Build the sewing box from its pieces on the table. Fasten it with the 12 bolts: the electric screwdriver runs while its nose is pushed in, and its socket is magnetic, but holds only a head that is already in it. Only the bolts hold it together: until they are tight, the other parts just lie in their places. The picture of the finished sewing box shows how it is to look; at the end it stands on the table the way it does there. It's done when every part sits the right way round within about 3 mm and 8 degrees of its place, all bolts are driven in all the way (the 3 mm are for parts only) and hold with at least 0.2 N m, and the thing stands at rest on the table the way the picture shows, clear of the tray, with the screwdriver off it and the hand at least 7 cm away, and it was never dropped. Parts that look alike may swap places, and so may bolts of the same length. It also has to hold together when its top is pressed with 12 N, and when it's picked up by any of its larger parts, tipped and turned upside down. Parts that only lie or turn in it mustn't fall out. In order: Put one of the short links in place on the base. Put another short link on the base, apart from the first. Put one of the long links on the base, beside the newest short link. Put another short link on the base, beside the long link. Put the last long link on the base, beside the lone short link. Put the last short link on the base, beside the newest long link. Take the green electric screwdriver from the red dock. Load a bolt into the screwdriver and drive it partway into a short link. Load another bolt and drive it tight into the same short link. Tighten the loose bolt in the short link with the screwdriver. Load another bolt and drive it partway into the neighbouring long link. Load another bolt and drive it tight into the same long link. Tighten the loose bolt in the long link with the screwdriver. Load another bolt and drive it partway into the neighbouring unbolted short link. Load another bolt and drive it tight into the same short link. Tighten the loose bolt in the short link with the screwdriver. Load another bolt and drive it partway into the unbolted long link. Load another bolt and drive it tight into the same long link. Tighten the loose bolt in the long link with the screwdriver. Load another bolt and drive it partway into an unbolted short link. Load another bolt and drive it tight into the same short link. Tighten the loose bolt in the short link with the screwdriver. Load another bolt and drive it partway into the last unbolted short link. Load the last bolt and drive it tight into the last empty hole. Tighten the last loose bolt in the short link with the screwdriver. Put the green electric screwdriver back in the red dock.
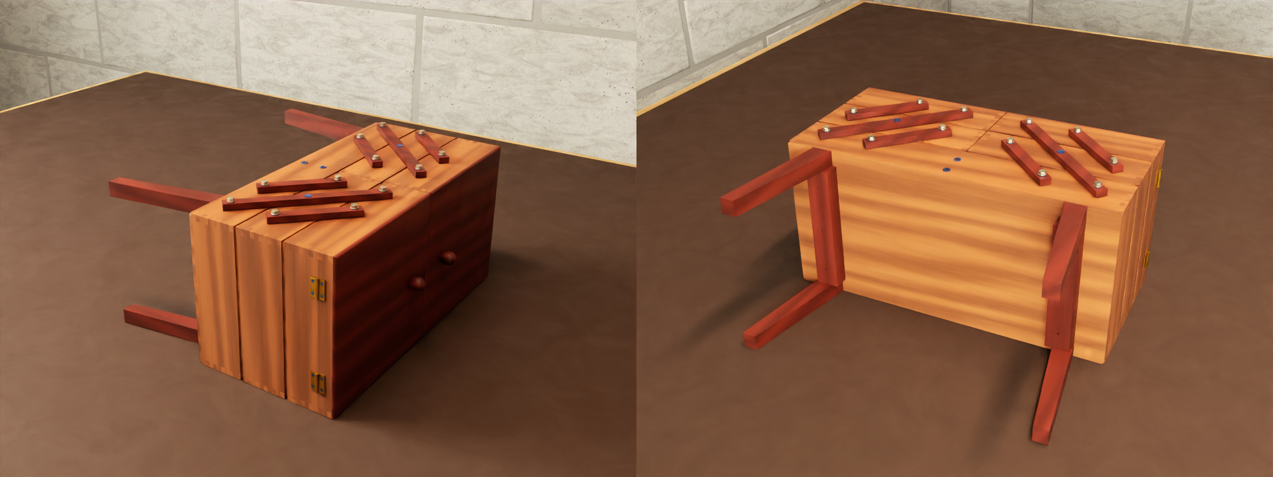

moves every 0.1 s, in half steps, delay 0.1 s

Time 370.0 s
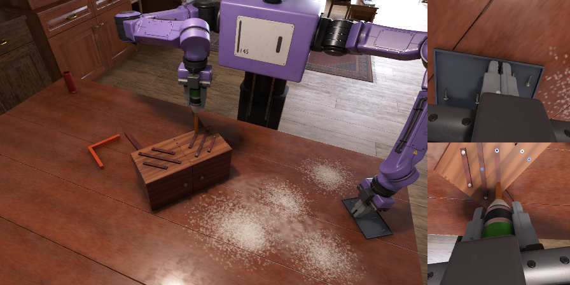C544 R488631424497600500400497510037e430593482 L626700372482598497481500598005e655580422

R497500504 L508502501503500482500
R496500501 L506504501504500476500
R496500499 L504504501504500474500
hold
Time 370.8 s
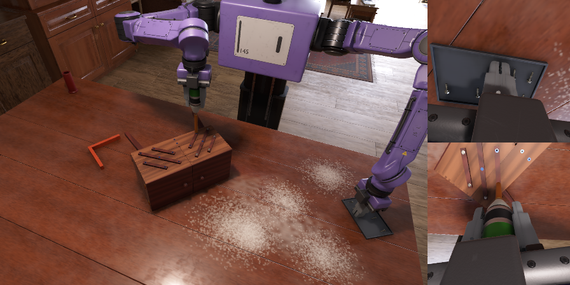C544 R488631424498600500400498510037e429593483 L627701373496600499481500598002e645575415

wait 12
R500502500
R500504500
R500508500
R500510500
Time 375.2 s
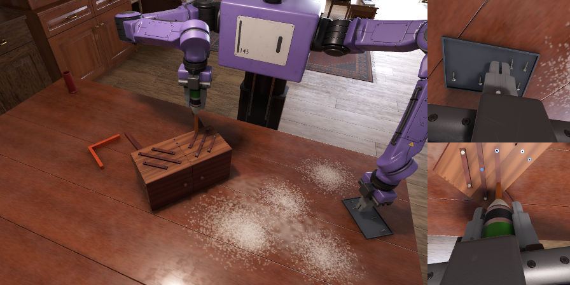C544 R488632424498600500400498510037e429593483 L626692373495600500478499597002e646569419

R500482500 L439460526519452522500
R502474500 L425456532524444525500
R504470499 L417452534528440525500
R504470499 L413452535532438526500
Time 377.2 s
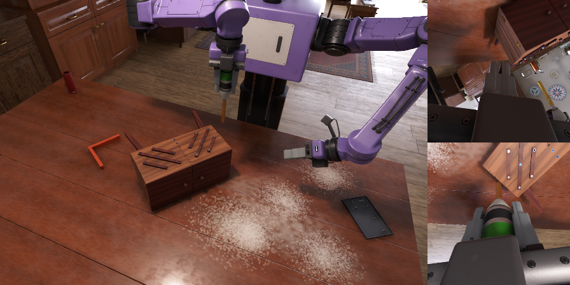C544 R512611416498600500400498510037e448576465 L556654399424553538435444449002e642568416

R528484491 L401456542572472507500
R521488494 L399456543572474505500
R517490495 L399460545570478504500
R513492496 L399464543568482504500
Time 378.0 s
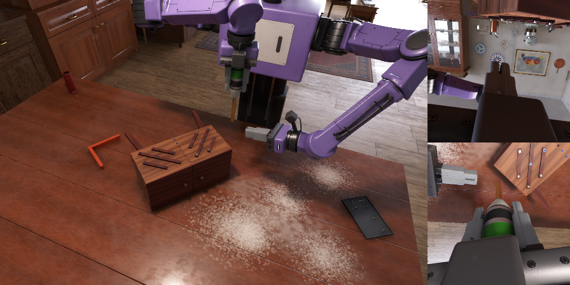C544 R518608413498600500400498510037e452573462 L525643410413519546453494412002e630577408

L464500518
hold
L493502505
hold
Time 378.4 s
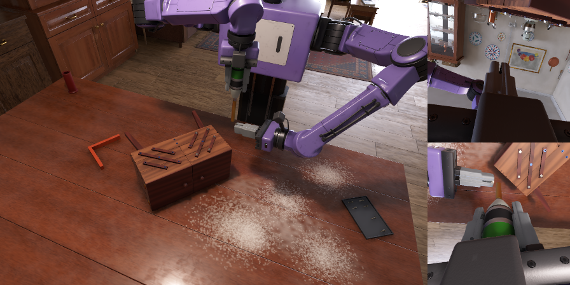C544 R518608413498600500400498510037e452573462 L519643413412515546454499411002e627579406

L500500502
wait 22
L498500502
L493500505
L491500507
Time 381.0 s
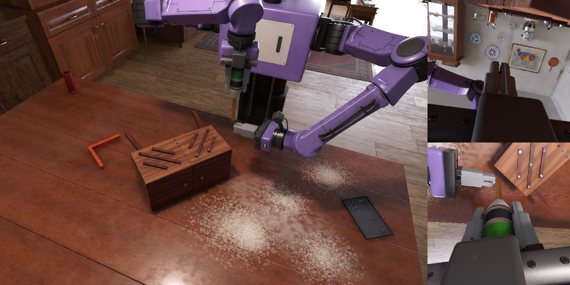C544 R518608413498600500400498510037e452573462 L519643413412515546454499411002e627579406

L489500506
L489500506
L491500505
L493500503
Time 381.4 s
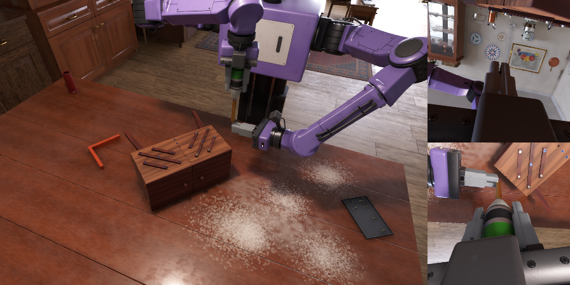C544 R518608413498600500400498510037e452573462 L517643414412515546454499411002e626579406

L498498502
hold
hold
hold
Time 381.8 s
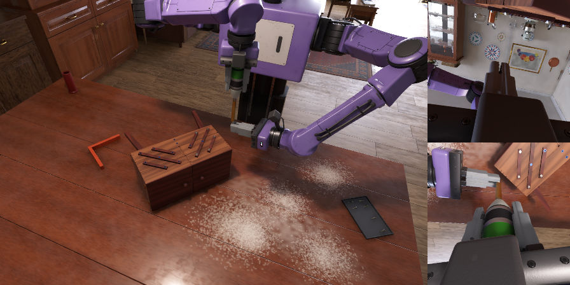C544 R518608413498600500400498510037e452573462 L517643414412515546454499411002e626579406

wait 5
R502502500
R502506500
R500510500
R500510502
R500510502
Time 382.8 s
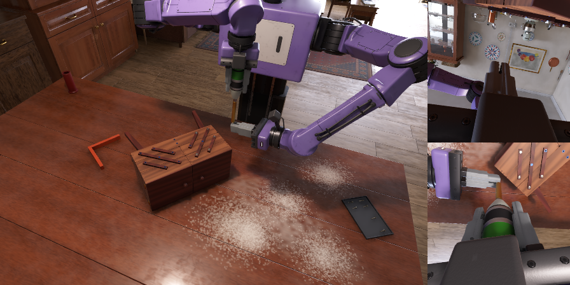C544 R518610413498600500400498510037e452574462 L517643414412515546454499411002e626579406

R500510502
R498510502e498514498
R498510500
hold
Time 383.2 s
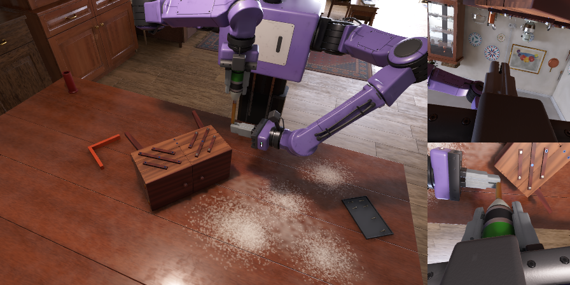C544 R518611413498600500400498510037e452576462 L517643414412516545454499411002e625579406

hold
R502504500 L500494502502500502500
hold
R504504503
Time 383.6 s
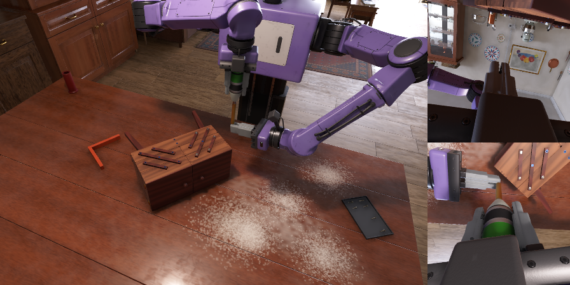C544 R518611413498600500400498510037e452576461 L517643414412516545454500411002e626579406

hold
R499504504
hold
R498504502
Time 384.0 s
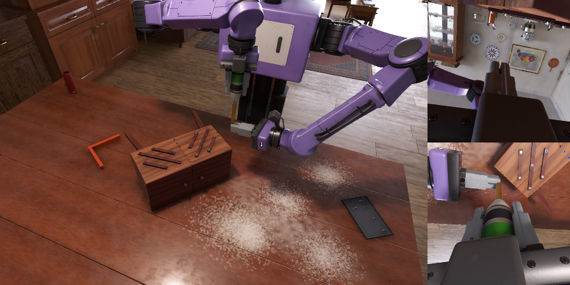C544 R518611413498600500400498510037e452576461 L517643414412515546454500411002e626579406

hold
hold
R502506500
R502502500
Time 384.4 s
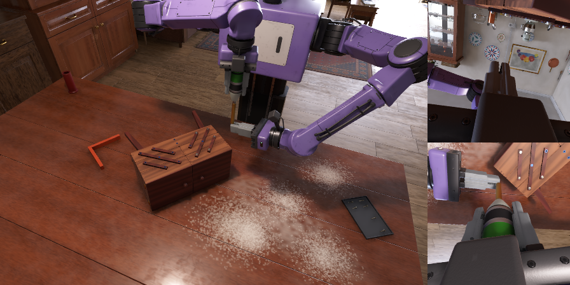C544 R518611413498600500400498510037e452576462 L517643414412515546454500411002e625579406

R502500500
R502496500
R502496500
hold
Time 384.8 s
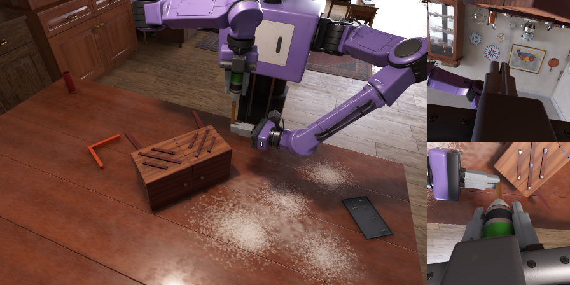C544 R518611413498600500400498510037e452575462 L517643414412515546454500411002e626579406

hold
hold
hold
hold
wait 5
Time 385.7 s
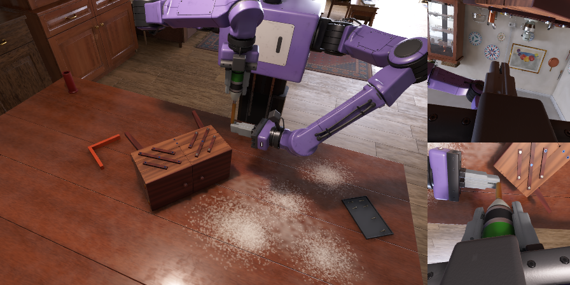C544 R518611413498600500400497510037e452575462 L517643414412515546454500411001e626579406

hold
hold
R500500500
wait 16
L500500502500500500514
L500500502500500500513
hold
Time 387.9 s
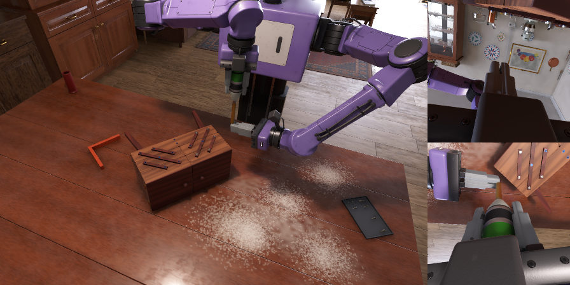C544 R518611413498600500400498510037e452575462 L517643414412515546454500411015e626579406

hold
L502500498
R500492502 L513498494
R498488502 L524496488498500500500
